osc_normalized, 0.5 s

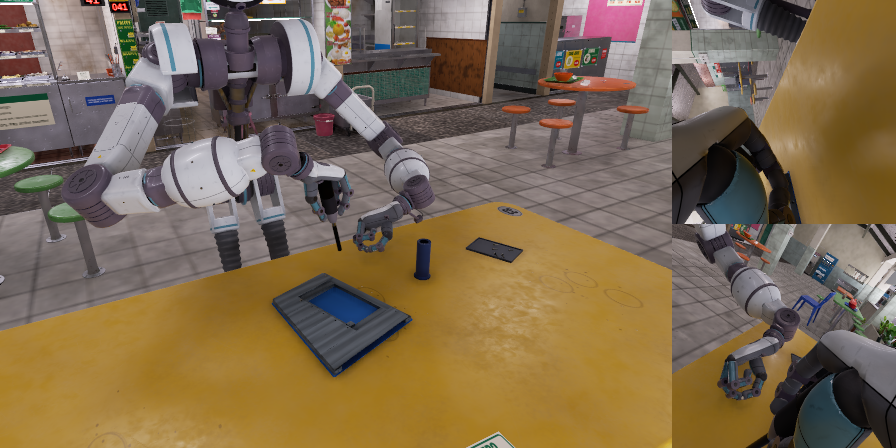R 530 81 998, -9 18 -98, -19 96 20, 24, tips 19 31 152, 33 73 154, 8 77 154. L 458 229 806, 59 -59 -55, 71 70 0, 0, tips 24 -50 132, 28 -66 135, 9 -55 81. Base. Camera 1529 -368 1458, -83 38 -42, 43 90 -3

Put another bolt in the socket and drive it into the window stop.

[-0.120, 0.340, 0.037, 0.161, -0.006, 0.518, 0.85, 0.000, 0.000, 0.000, 0.000, 0.000, 0.000, 0.000, 0.000, 0.000, 0.000, 0.000, 0.000, 0.000, 0.000, 0.000, 1.00, 0.000, 0.000, 0.000, 0.000, 0.000, 0.000, 0.000, 0.000, 0.000, 0.000, 0.000, 0.000]
